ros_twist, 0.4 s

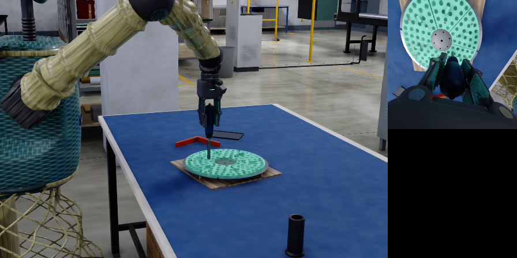R 651 -43 180, 0 1 -100, -99 -15 0, 34. Base. Camera 370 -1765 646, 12 95 -27, 99 -13 0

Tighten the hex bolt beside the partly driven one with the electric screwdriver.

twist: {linear: {x: 0.000, y: 0.002, z: -0.002}, angular: {x: 0.00, y: 0.00, z: 0.00}}
gripper: {position: 0.024}
cmd_vel: {linear: {x: 0.000, y: 0.000}, angular: {z: 0.000}}
